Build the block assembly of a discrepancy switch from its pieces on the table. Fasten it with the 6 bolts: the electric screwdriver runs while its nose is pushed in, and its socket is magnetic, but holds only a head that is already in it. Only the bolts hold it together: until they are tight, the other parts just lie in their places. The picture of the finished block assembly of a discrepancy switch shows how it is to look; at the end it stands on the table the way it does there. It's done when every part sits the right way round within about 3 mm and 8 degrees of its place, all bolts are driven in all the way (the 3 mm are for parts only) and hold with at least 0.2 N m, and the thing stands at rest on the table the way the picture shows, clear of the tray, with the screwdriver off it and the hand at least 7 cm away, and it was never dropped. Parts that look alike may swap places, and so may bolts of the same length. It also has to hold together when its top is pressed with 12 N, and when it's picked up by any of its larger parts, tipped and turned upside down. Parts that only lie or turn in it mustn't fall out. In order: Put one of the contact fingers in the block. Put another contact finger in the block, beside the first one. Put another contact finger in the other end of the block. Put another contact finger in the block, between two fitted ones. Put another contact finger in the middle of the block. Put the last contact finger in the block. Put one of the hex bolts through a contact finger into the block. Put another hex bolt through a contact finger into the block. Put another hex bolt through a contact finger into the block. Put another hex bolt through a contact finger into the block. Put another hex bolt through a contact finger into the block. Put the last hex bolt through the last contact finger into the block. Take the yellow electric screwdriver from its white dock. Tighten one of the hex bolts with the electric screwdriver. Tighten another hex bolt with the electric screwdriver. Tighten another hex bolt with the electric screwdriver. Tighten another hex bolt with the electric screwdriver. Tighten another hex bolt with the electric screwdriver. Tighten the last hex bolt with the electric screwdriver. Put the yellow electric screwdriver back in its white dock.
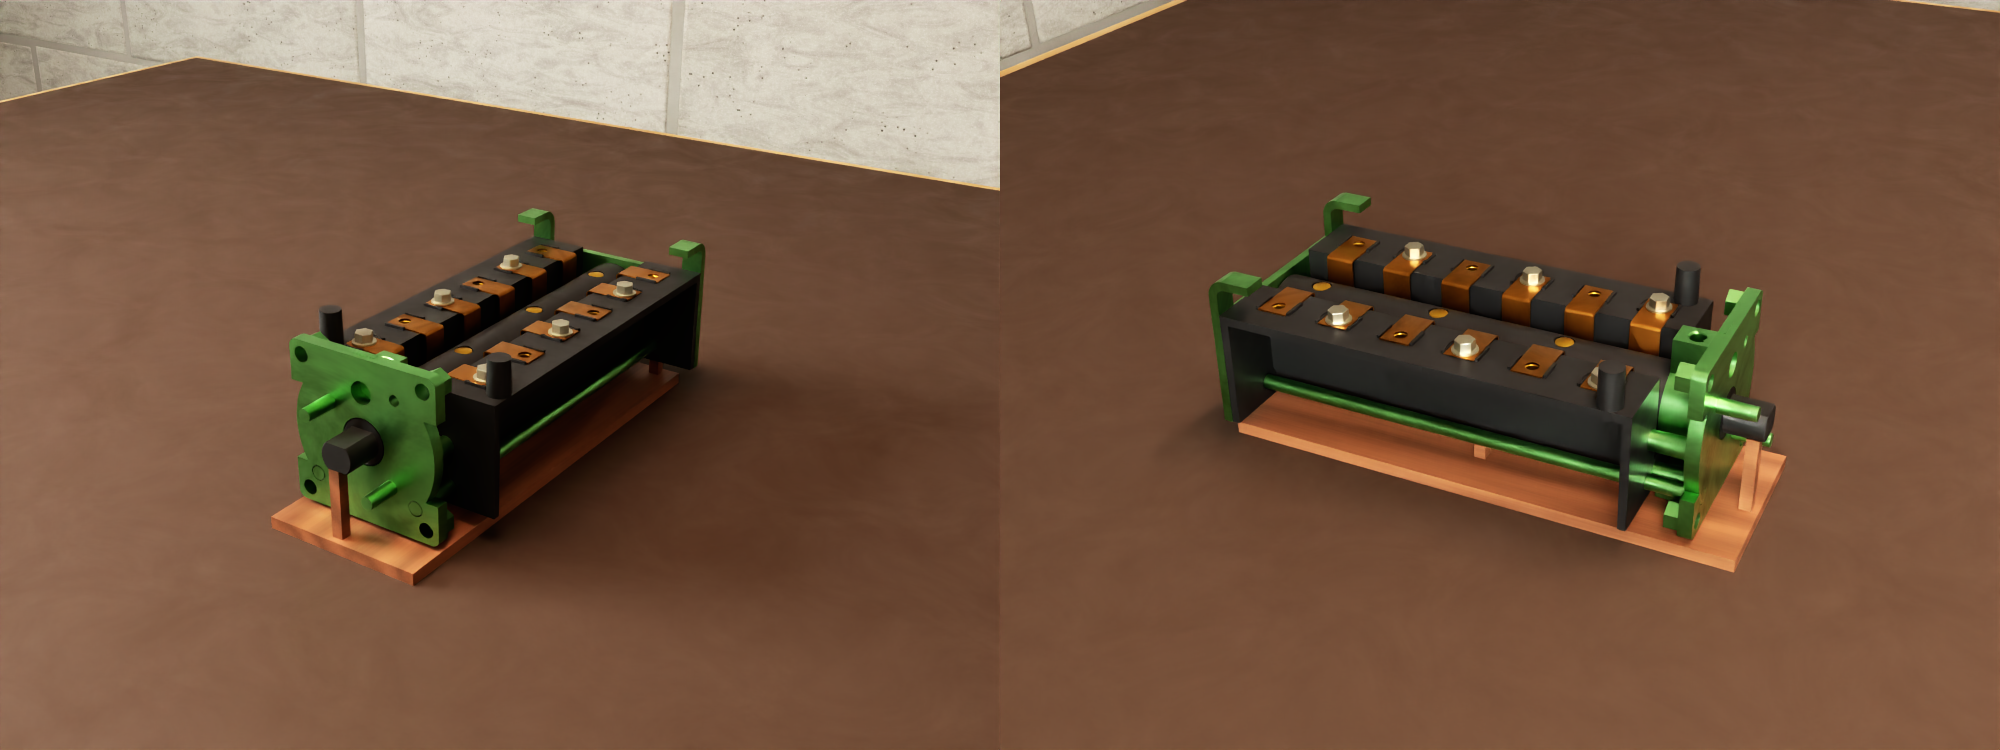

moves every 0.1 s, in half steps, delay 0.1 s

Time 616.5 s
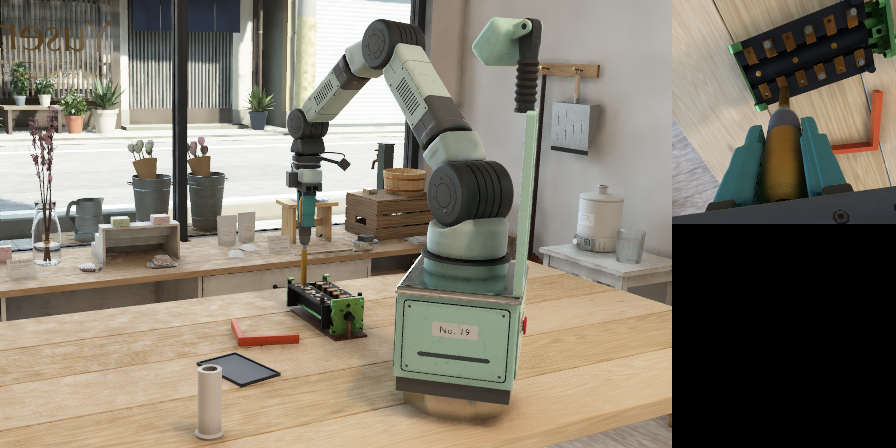C512 R485608742501600500529500404030e528505688

R502500498
hold
hold
hold
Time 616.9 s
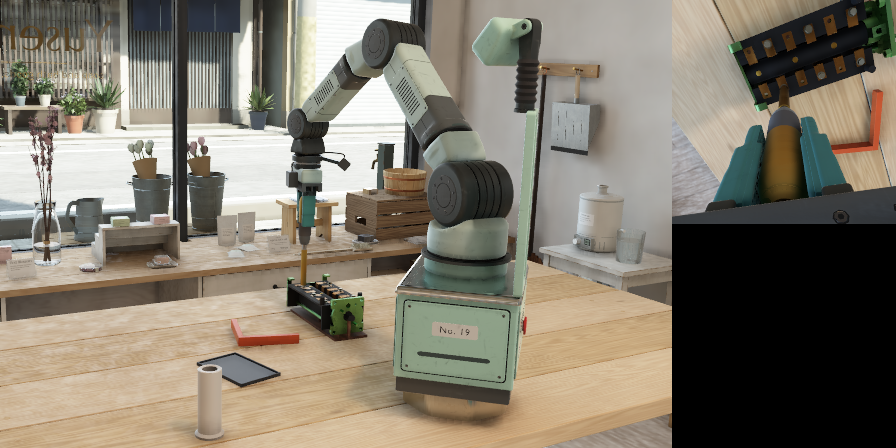C512 R486608742500600500529500404030e528505687

hold
hold
hold
R500498500
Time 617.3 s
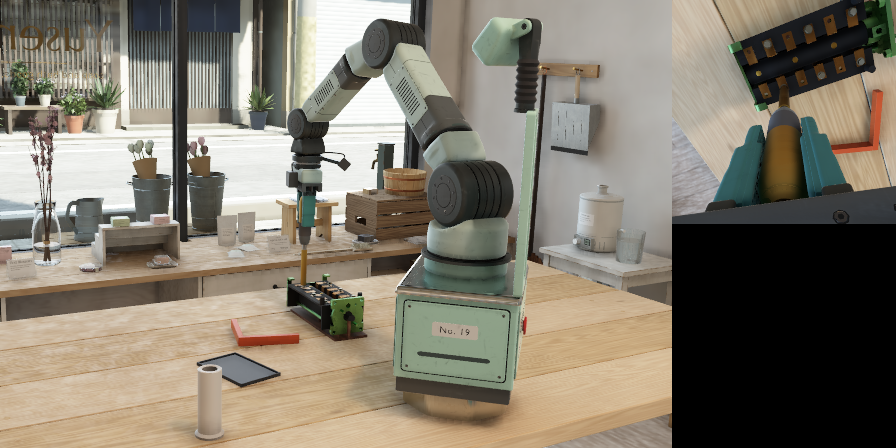C512 R486608742500600500529500404030e528505687

R500486500
R500474502
R496468502
R492472498
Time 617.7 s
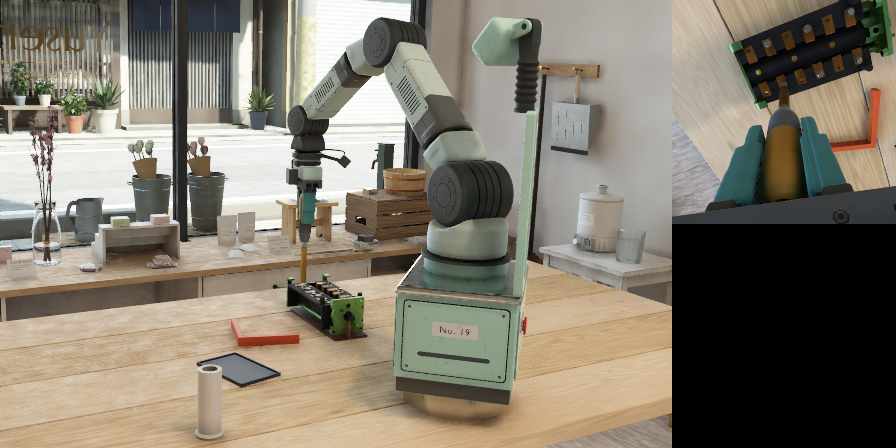C512 R486604742500600500528500404030e529504686

R486488497
R486504497
R492508496
hold
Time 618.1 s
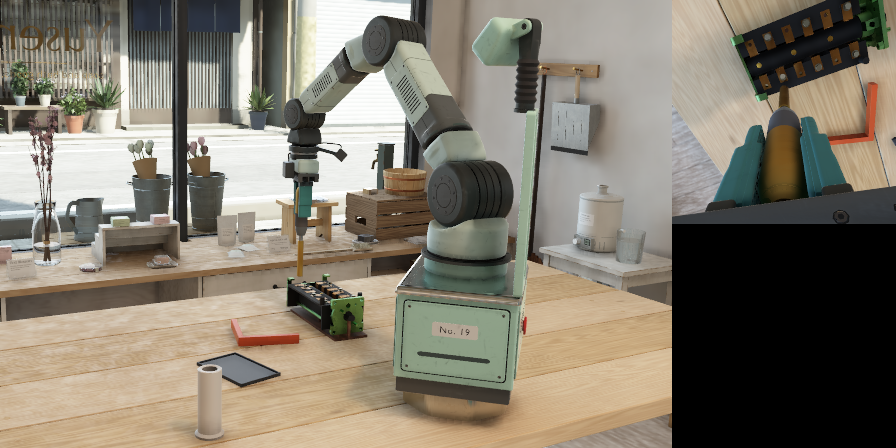C512 R483603741500600500529500404030e528504686

hold
hold
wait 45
R500500502500506500500
R504500502500518500500
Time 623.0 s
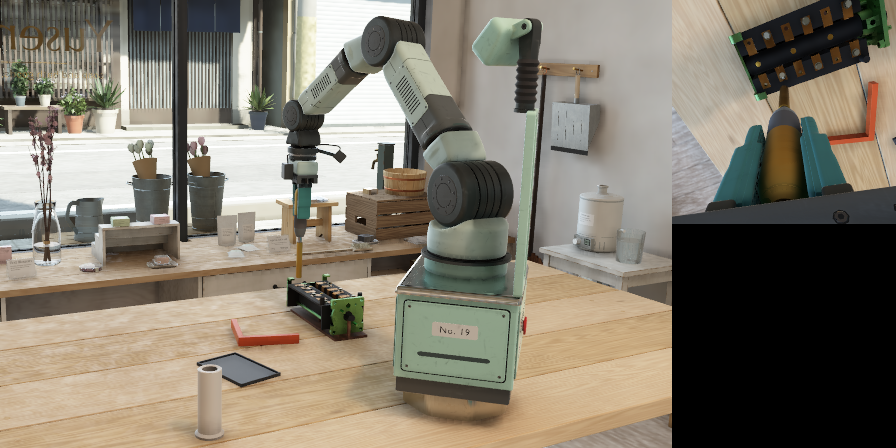C512 R483603741500600500527500404030e528504686

R508500502500526500500
R510502502500530500500
R512506502500530500500
R514508503500528500500
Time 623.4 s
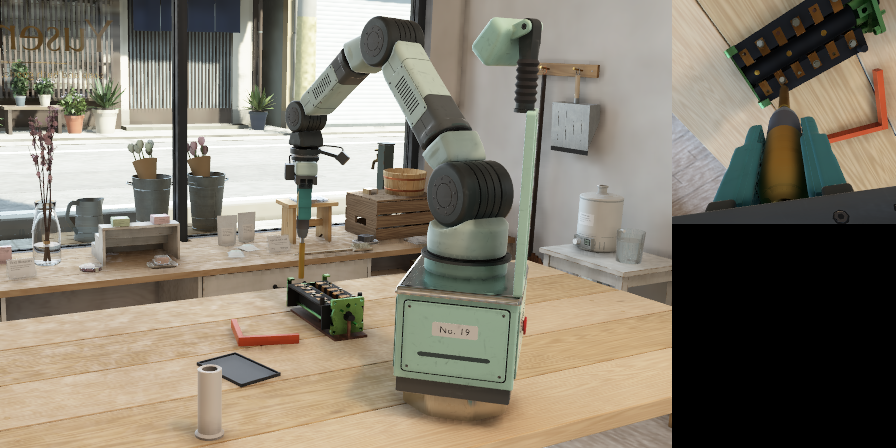C512 R485604741500600500506500400030e527504685

R512508504500528500500
R508508502500530500500
R504508500500522500500
R504508500
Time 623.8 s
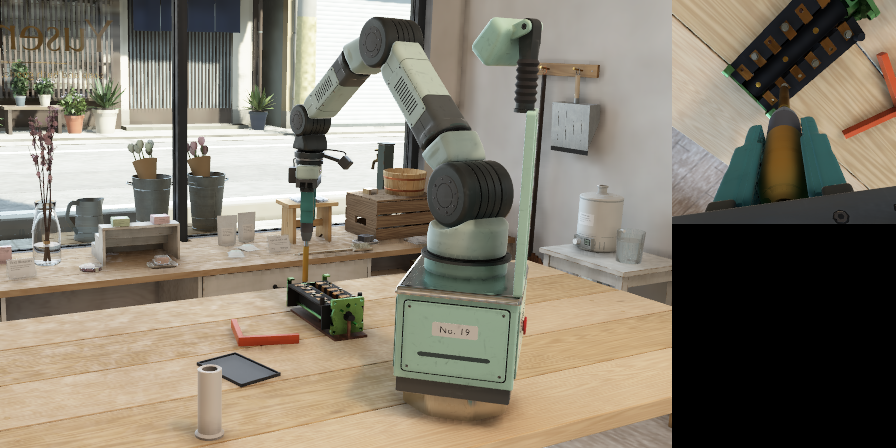C512 R487606742500600500487500401030e526504685

R502508498
R500504500
R498502500
R500502500
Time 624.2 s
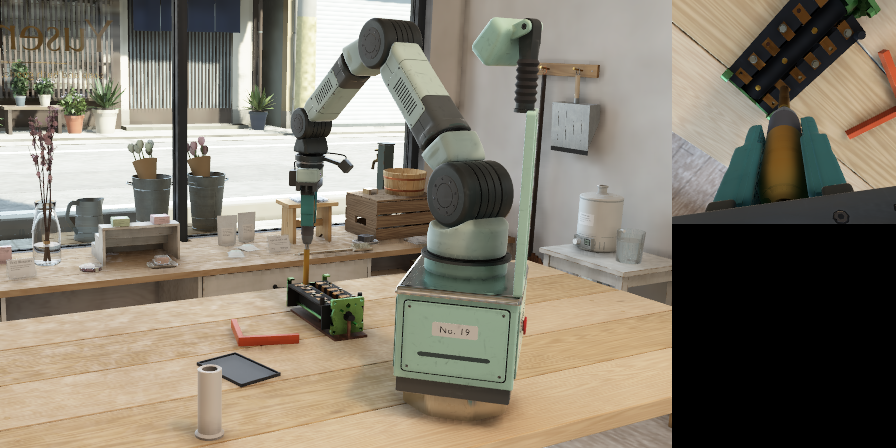C512 R487608742500600500486500401030e526504686

hold
R500500500
hold
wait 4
R502502500
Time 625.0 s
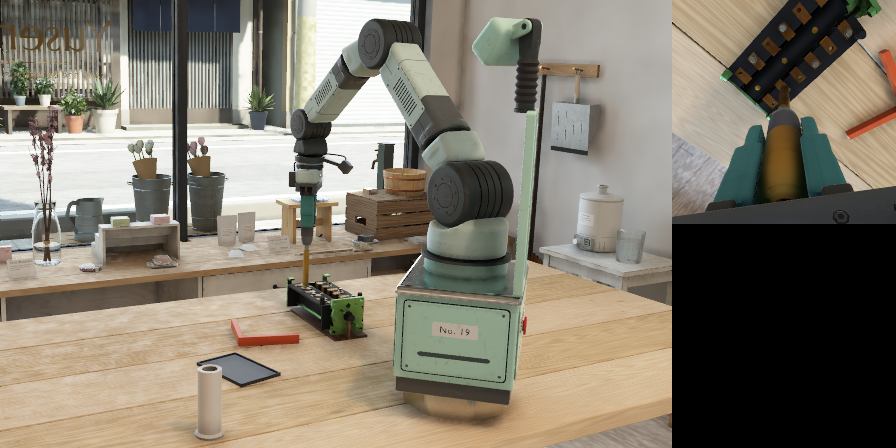C512 R487608742500600500486500401030e526505686

R502504500
R502504500
R502504500
R504504500
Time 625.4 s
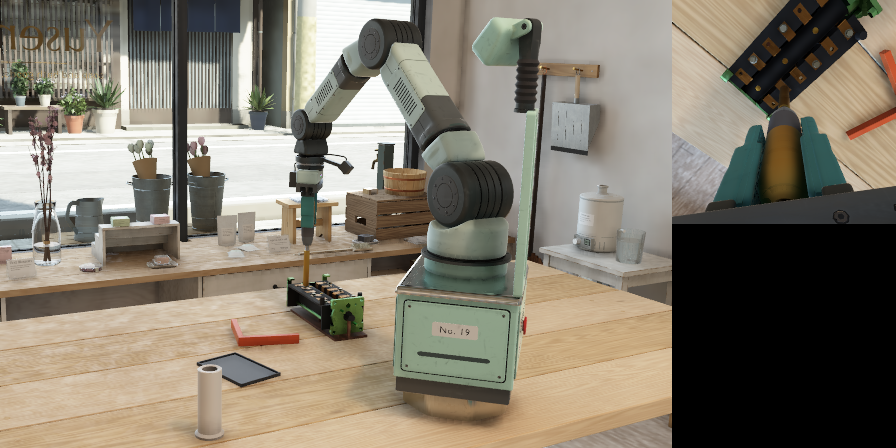C512 R487608742500600500486500401030e526504686

hold
R502502500
hold
hold
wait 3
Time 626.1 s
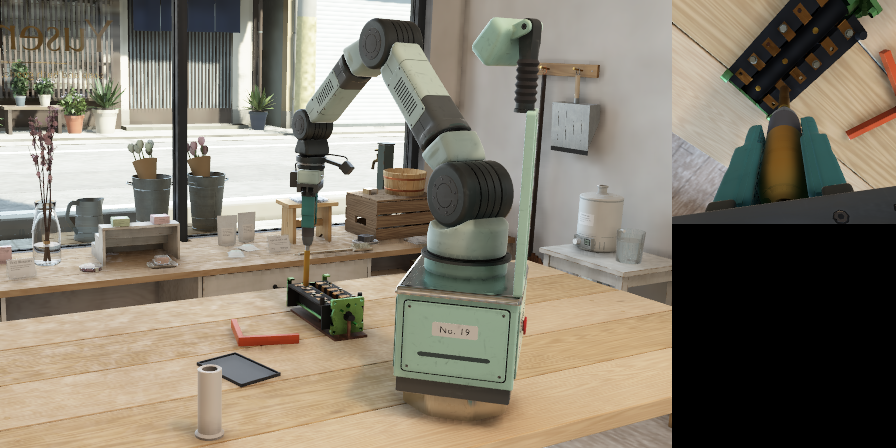C512 R488608742499600500486500401030e527504686

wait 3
R500500500
R498500500
R496500500
R496498498
R496500498
